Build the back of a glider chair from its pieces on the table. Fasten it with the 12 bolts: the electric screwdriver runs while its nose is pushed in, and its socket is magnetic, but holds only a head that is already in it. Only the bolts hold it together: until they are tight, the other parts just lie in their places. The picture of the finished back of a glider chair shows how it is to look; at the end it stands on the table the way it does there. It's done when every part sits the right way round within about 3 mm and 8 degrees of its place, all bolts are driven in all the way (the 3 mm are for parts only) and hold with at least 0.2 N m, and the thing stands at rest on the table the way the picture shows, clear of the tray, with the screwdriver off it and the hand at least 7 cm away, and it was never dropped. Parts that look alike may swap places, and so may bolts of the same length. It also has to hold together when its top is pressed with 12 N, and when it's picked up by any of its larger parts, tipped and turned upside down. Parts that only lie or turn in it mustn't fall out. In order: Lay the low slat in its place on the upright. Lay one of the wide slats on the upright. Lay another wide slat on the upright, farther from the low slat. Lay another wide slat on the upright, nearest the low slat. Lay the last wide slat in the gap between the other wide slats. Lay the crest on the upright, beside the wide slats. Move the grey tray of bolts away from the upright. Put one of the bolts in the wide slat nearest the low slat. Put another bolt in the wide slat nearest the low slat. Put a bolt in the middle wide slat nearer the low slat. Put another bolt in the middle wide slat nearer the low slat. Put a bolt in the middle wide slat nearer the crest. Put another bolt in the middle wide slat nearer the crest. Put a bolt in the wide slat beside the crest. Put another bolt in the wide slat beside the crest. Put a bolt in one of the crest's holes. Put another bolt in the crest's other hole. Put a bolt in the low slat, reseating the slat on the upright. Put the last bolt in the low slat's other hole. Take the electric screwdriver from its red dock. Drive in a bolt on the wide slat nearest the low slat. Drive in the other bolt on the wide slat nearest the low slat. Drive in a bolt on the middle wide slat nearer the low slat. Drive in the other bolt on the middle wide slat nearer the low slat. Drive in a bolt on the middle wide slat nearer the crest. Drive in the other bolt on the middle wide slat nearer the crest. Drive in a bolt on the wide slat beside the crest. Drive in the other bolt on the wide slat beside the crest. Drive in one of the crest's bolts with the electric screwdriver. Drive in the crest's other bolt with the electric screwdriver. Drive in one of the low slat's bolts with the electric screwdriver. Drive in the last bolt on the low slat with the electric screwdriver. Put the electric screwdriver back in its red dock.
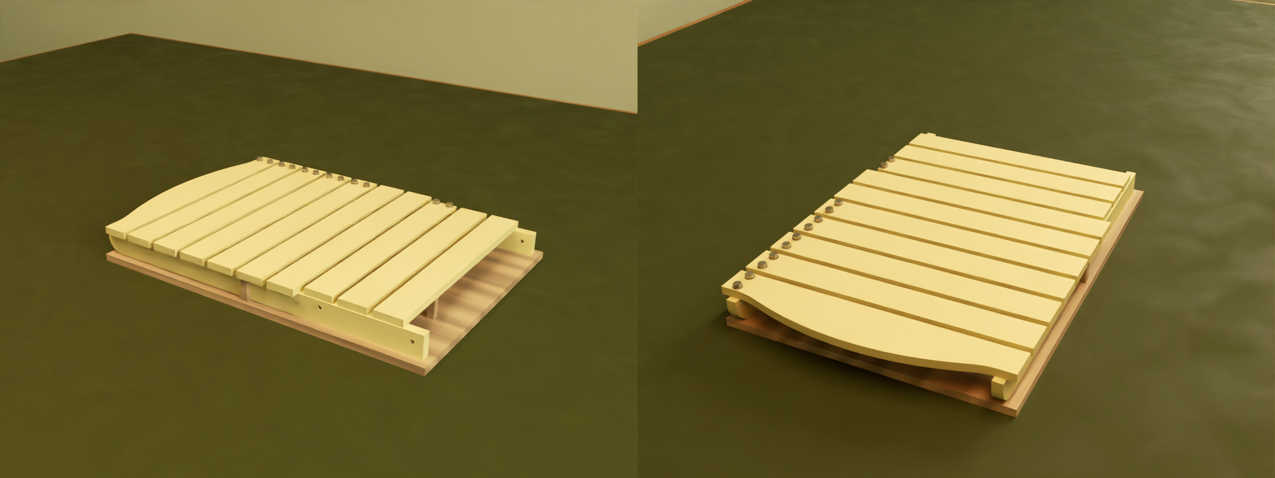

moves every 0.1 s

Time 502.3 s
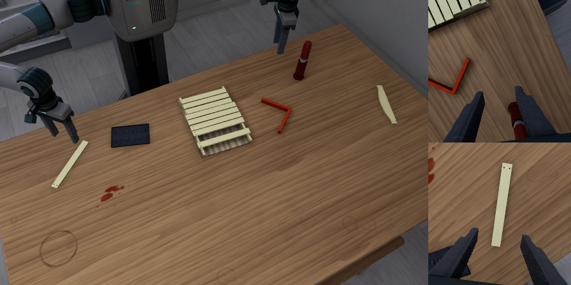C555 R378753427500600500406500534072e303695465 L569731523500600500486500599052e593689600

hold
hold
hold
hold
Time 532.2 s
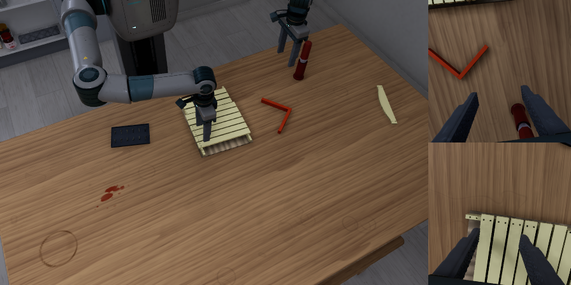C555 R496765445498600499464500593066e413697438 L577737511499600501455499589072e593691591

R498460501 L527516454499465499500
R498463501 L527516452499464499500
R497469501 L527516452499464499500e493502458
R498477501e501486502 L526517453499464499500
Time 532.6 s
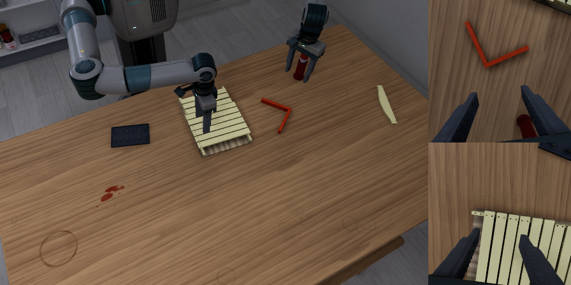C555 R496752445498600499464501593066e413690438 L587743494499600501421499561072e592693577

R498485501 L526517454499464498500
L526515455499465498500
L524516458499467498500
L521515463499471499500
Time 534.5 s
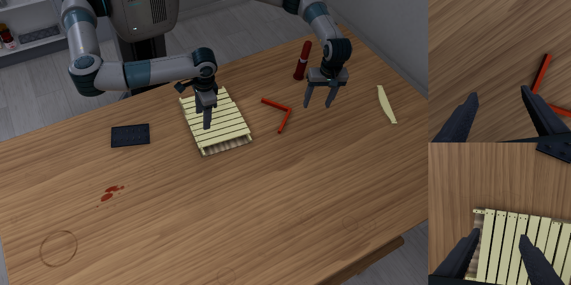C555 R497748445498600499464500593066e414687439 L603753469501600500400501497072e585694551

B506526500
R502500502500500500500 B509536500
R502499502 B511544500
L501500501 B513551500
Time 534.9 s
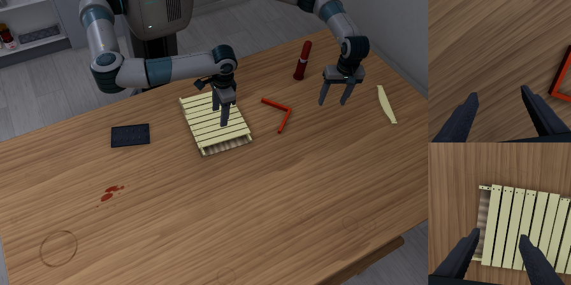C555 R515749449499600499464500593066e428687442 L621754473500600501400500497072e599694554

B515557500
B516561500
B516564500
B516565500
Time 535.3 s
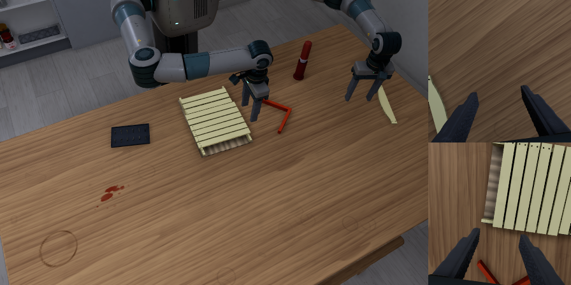C555 R542749455498600499464500593066e455687448 L648754479500600500400500497072e626694560

B516564500
B515561500
B514557500
B513551500
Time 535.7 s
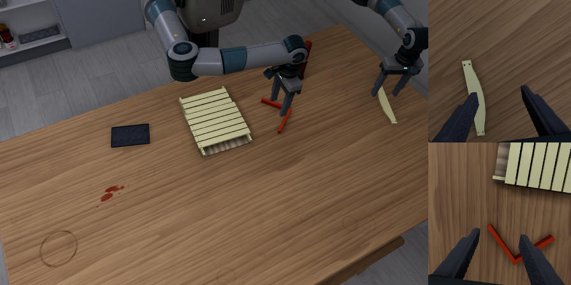C555 R568749462498600499464500593066e482687455 L675754485500600500400500497072e653694567

B511544501
B509536501
B507527500
B505517500
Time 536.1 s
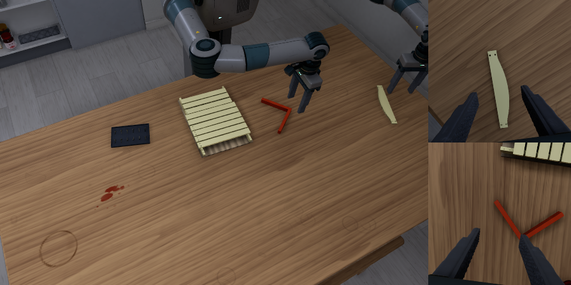C555 R583749465498600499464500593066e498687458 L689754489500600500400500497072e669694571

hold
hold
hold
hold
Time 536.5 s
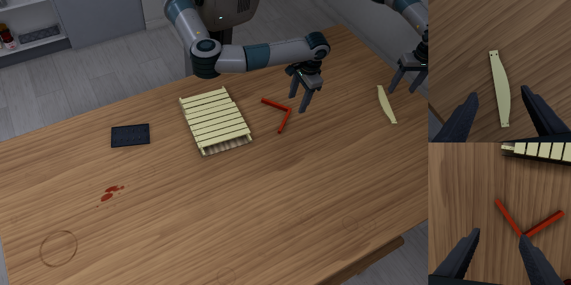C555 R583748465499600499464500593066e500687459 L689753489500600500400500497072e671694571

hold
hold
hold
hold
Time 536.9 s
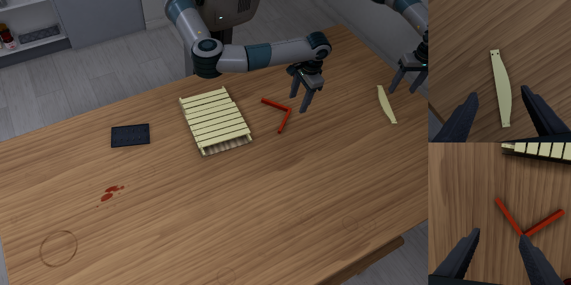C555 R584749465498600499464500593066e500687459 L690754489500600500400500497072e671694571

hold
hold
hold
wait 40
L498501501500500500482
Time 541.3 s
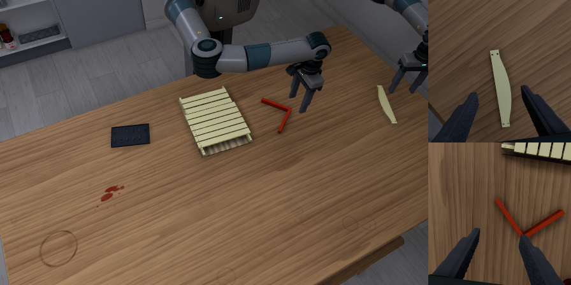C555 R584749465498600499464500593066e500687459 L690754489500600500400500497068e671694571

L498504503
L498511505
L498519508
L497528510
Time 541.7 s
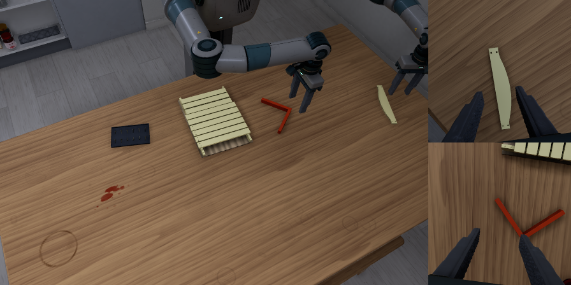C555 R584749465498600499464500593066e500687459 L690759491500600500400500497054e672696573

L496536513
L495539513499500500500
L496538513
L496534510
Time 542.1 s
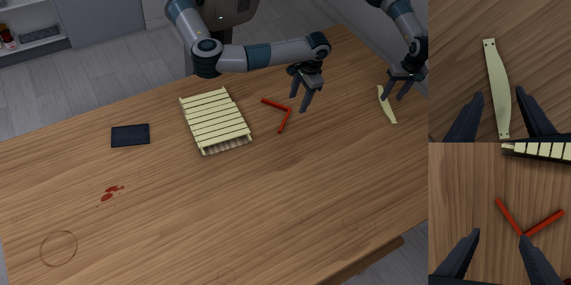C555 R584749465498600499464500593066e500687459 L688773495500600500400500497054e674703578

L497529508
L498522505
L499514502
L499509501
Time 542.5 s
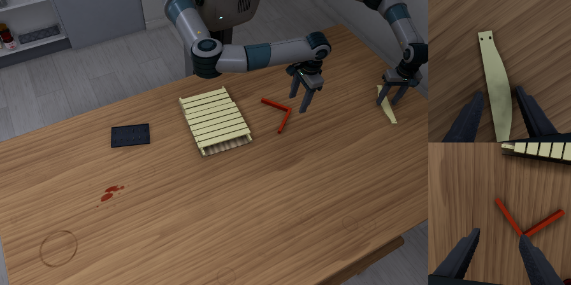C555 R584749465498600499464500593066e500687459 L688781497500600500400500497054e674707581

L499505500
L499502500
hold
L499499501
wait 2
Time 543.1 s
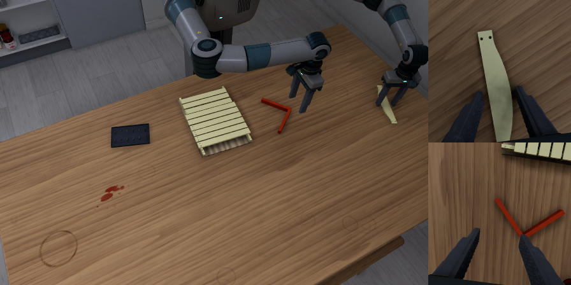C555 R584749465498600499464500593066e500687459 L688782497500600500400500497054e674708581

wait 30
L499499500500500500496
hold
hold
L498498501500500499496
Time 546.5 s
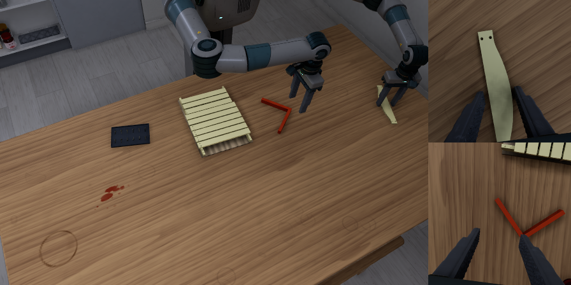C555 R584749465498600499464500593066e500687459 L688782497500600500400500497050e674708580

hold
L499498501500500500496
hold
L499499500500500500496
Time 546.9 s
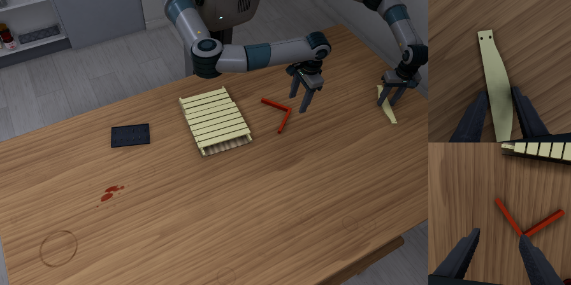C555 R584749465498600499464500593066e500687459 L688782497500600500400500497042e674708581

hold
L498499500500500499496
hold
L499498501500500500496
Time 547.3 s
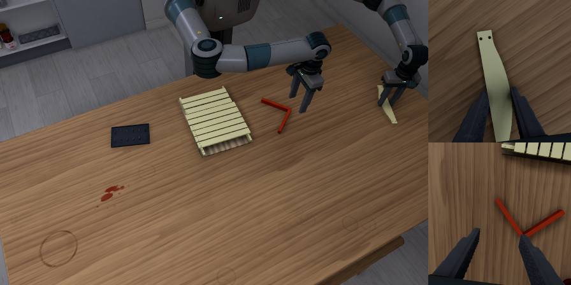C555 R584749465498600499464500593066e500687459 L688782497501600500400501497037e674708580

hold
hold
hold
R498498500501502498500 L499495500
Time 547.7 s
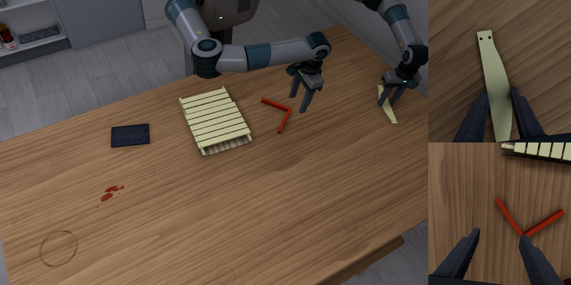C555 R584749465499600499464500593066e500687459 L688782497500600500400500497036e674708580

R497497499502505496500 L498492500
R494496497504510494500 L498485500
R493495495507514491500 L499479500
R491493493510519487500 L498472499
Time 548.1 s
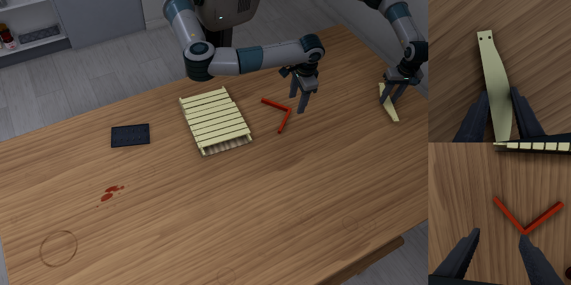C555 R582747464507600505477497597066e494689457 L688777497500600500400500497036e674707581

R490491491512523485500 L496467499499499501500
R489490490515526484500 L490461497498497504500
R488489490518528484500 L483458496497495507500
R489487490520528484500 L472458493496493511500
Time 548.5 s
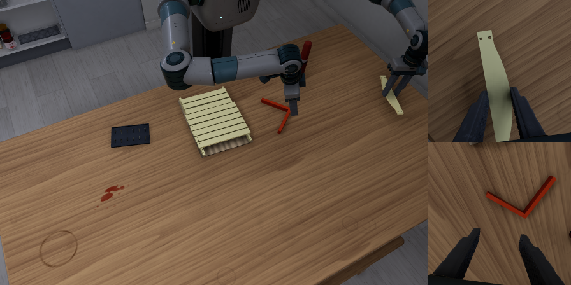C555 R579744460530594517507480598066e477695454 L685764495495600497400495492036e675702581

R488486489521527484500 L462459491495491514500
R488486489523526485500 L453460488493488519500
R487486488525525486500 L448460486493486522500
R487485488527523487500 L443462483493485525500e501500502
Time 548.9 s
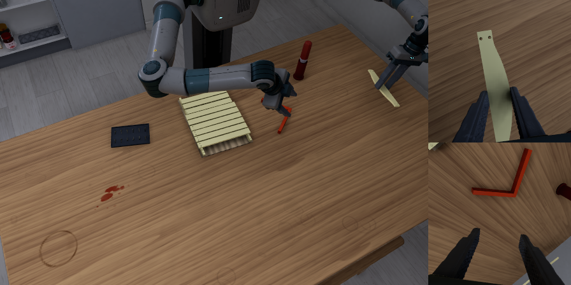C555 R575739456553579529530450581066e460704453 L668750491474596486406471479036e675700583

R487484489528522488500e463524506 L440464482493485526500
R487484489529521489500 L439465482494486528500
R487484488530519490500 L439466482495486529500
R486486488532517490500 L439469483496486530500
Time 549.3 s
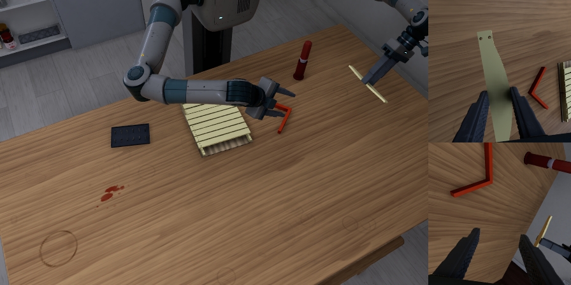C555 R570734452571559538539421548066e446712456 L647738484448581473426441467036e676701584

R486485488533515491500 L439472483497487531500
R485484488534514491500 L437472482498488532500
R485483488534512492500 L436472482499489533500
R486484487535510492500 L437473482499490533500
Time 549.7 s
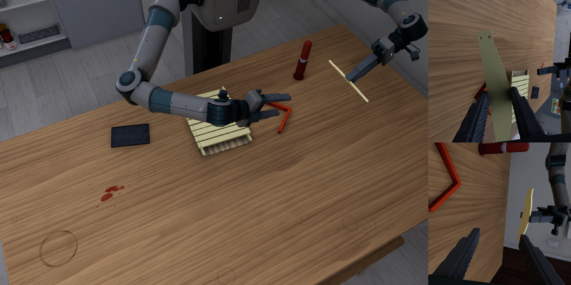C555 R565728447583533544534406505066e438721460 L624728477426556462459418459036e676708585

R487484487535508492500 L438475483500491534500
R491486490532506493500 L439477483501492534500
R496487494528504494500 L439479483501494534500
R502490499521502495500 L443483483501496531500
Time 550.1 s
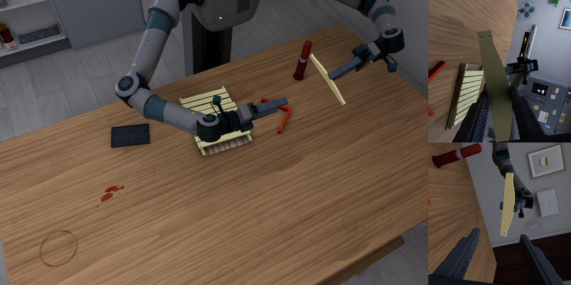C555 R562724444588508546526410466066e435729463 L603720471414523456498410456036e673720584

R506492502516501496500 L449488484501497527500
R509495505 L457493486501498521500
R509496506505500499500 L464496489501498515500
R506498505 L475497492
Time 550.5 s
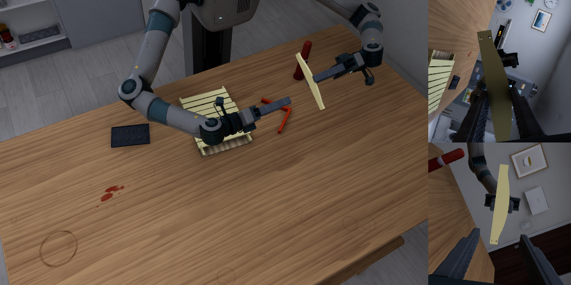C555 R565722445589500546523413456066e437733463 L588718465411503454521413455036e668732578

L483498495500500504500
hold
L496500499
hold
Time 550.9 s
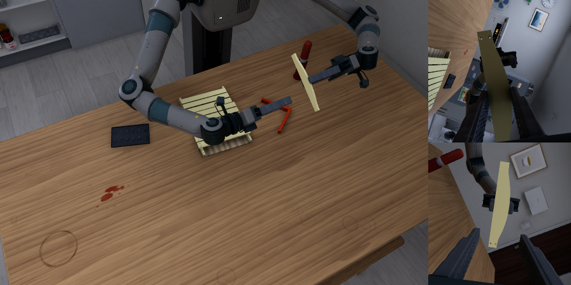C555 R566722445589500546523414455066e437733463 L585718464411501454523414455036e666734576

hold
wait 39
R500499502500500500472
R503500501
R506502501
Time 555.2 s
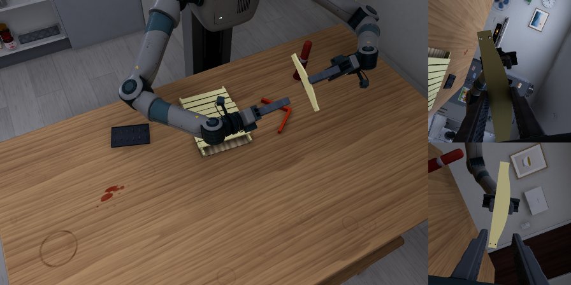C555 R566722445589500546523414455038e437733463 L585718464411501454523414455036e666734576

R514505500
R522508499
R531512499
R539515499
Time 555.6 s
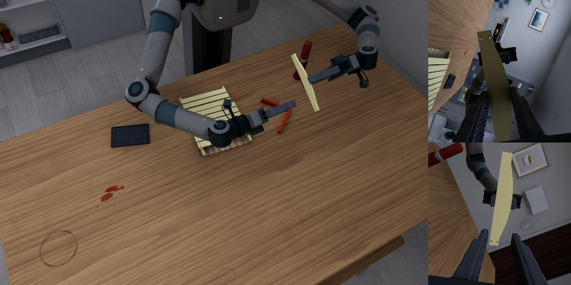C555 R573725444589500546523414456038e444735462 L585718464411501454523414455036e666734576

R541516499500501500500
R540514500
R534511502
R529507504
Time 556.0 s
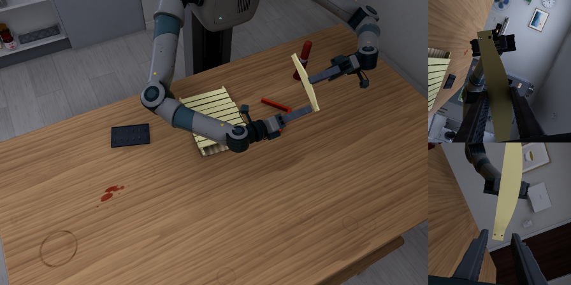C555 R587731444589500546523414455038e457738461 L585718464411501454523414455036e666734576

R522504505
R515501504
R509499504
R506499503
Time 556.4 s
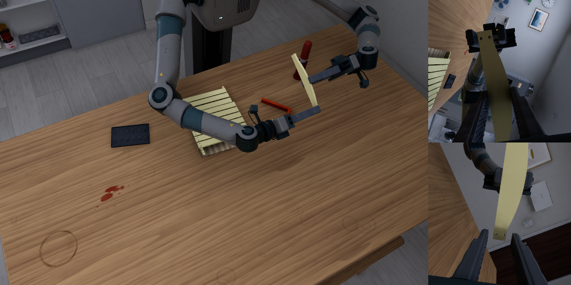C555 R594732445589500546523414455038e463738461 L585718464411501454523414455036e666734576

R503499503
hold
hold
hold
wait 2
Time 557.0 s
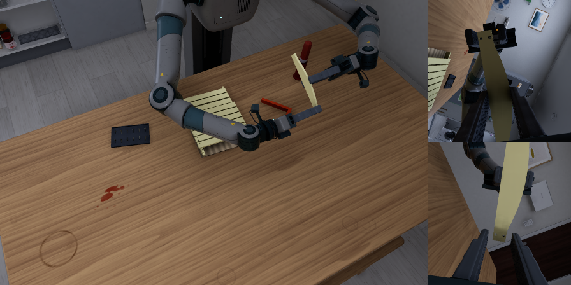C555 R595732446589500546523414455038e463738461 L585718464411501454523414455036e666734576

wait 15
R499499501499500500496
hold
R499499501500500500496
hold
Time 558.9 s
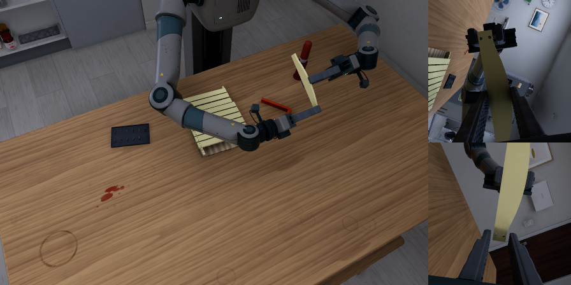C555 R595732446589501546523413456030e463738461 L585718464411501454523414455036e666734576

R500499501500500500496
hold
R500499501500500500496
R499499501
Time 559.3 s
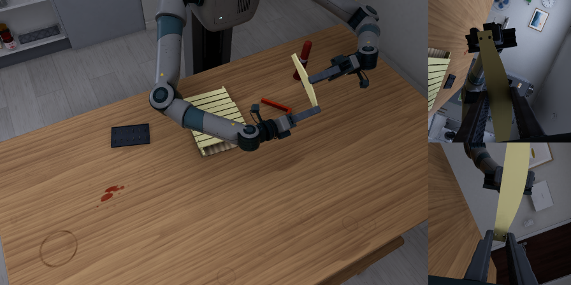C555 R595732446589500546523413456022e463738461 L585718464411501454523414455036e666734576

R499499501500500500496
hold
R499499501500500500496
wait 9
L500498501500499500516
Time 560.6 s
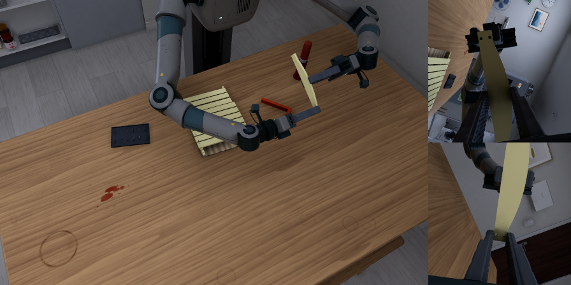C555 R595732446589500546523414455021e463738461 L585718464411501454523414455037e666734576

hold
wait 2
L499500501
hold
hold
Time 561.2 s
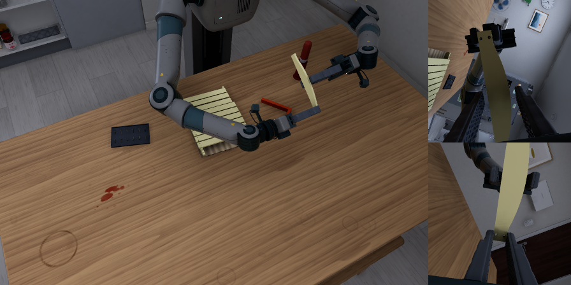C555 R595732446589500546523414455021e463738461 L585718464412501453523414455052e666734576

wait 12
L501499502
L505499504
R498498500 L513499507
R496498499 L522499512
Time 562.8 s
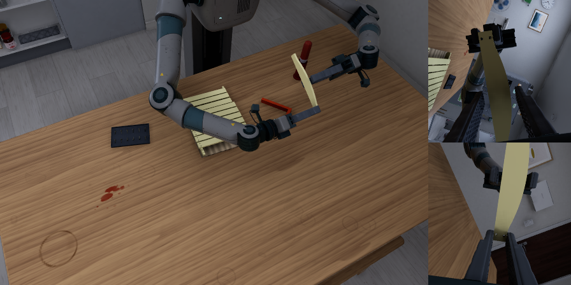C555 R595732446589500546523414455021e463738461 L587718465412501453523414455052e667734578

R494498499 L531499517
R492498498500500501500 L539500522499501498500
R488498498500500504500 L543500526497501496500
R481496496501501508500 L542498528495501492500
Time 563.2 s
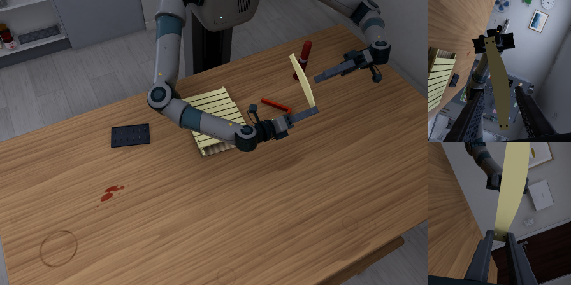C555 R592732445589502545525414455021e461737461 L600718472412502453521413456052e670733586

R472494496502501514500 L537498530492502486500
R462493494503502521500 L531497530489503480500
R452493494504503527500 L525498531486504476500
R444495493504505532500 L521499531484506472500
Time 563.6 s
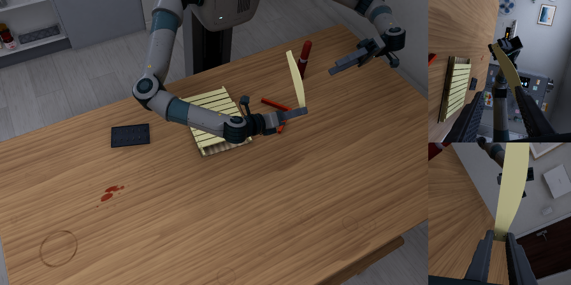C555 R580730443588520543542423451021e449724458 L612718482412515455501406467052e675726596

R439498492504507535500 L520500531483508469500
R436501490504509537500 L519501530482509467500
R435505490504511537500 L520502530483511467500
R434507490503513537500 L520503531483514468500
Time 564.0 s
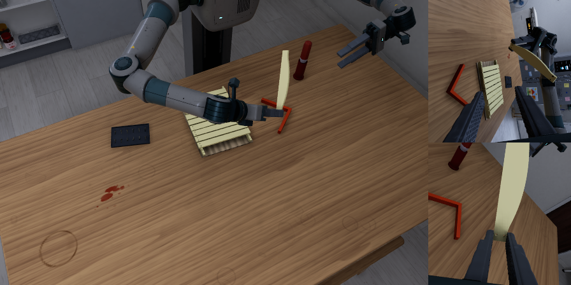C555 R558731439576554536564450442021e434703458 L619718493418539458461408490052e678718603

R433510491501514536500 L521504531485516469500
R433512492500516536500 L521505531485517469500
R432515491498518535500e485464509 L521505530486519470500
R431518491497519534500 L521506531488521470500
